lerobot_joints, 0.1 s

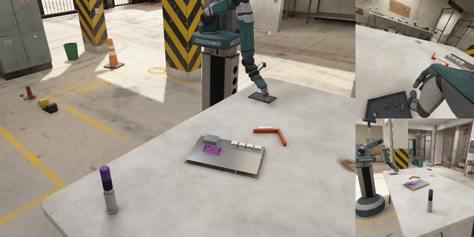R joints -69 60 111 -33 34, 230 525 47, -25 27 -93, 74 68 0, 1, tips 17 35 106, 18 59 108, 7 43 74. Torso joints 716. Base. Camera 1837 1173 815, -67 -56 -48, -63 78 -4
{"j1.pos": -68.8, "j2.pos": 59.8, "j3.pos": 110.5, "j4.pos": -32.5, "j5.pos": 33.7, "grip.pos": 2, "thumb_x.pos": 17.4, "thumb_y.pos": 34.8, "thumb_z.pos": 106.5, "index_x.pos": 18.4, "index_y.pos": 59.1, "index_z.pos": 108.1, "middle_x.pos": 6.6, "middle_y.pos": 43.4, "middle_z.pos": 73.8, "t1.pos": 716.0, "forward.pos": 0.0, "left.pos": 0.0, "turn_left.pos": 0.0}

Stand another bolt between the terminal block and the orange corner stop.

{"j1.pos": -69.1, "j2.pos": 59.9, "j3.pos": 110.3, "j4.pos": -32.4, "j5.pos": 33.7, "grip.pos": 1, "thumb_x.pos": 17.4, "thumb_y.pos": 35.7, "thumb_z.pos": 106.7, "index_x.pos": 18.6, "index_y.pos": 58.4, "index_z.pos": 107.8, "middle_x.pos": 6.6, "middle_y.pos": 43.4, "middle_z.pos": 73.5, "t1.pos": 716.0, "forward.pos": -53.3, "left.pos": 1.8, "turn_left.pos": -4.3}
